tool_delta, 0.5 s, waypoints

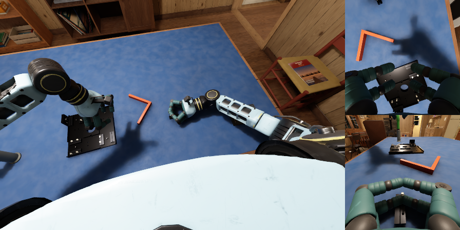R -21 578 286, -93 28 -22, -23 0 97, 0, tips 19 -5 108, 19 6 109, -19 5 108, -19 -5 108. L -242 457 215, 21 98 -2, -10 0 -99, 26, tips 19 21 109, 19 -21 109, -19 -21 109, -19 21 109. Base. Camera 1367, 0 90 44, 100 0 0

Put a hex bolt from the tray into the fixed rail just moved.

R501499498500514500500t500506496i500492494m500494495r500507494 L500500500500500500501t500499500i500500500m500500500r500501500 B500500500
